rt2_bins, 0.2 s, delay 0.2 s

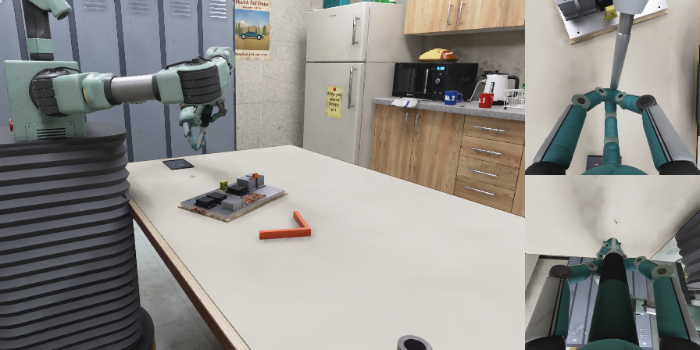R 489 -70 244, 1 62 -78, -90 36 27, 26, tips 0 -22 145, 22 12 146, -12 9 145. L 489 24 126, -3 -52 -85, -82 -48 32, 0, tips 0 4 145, 5 -1 145, -4 -5 146. Base. Camera -10 -1335 421, 48 83 -27, 87 -50 1

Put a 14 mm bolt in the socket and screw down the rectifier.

0 128 128 128 128 128 128 235 128 128 128 128 128 128 128 128 128 127 127 129 128 128 128 173 128 128 128 128 128 128 128 128 128 128 128 128
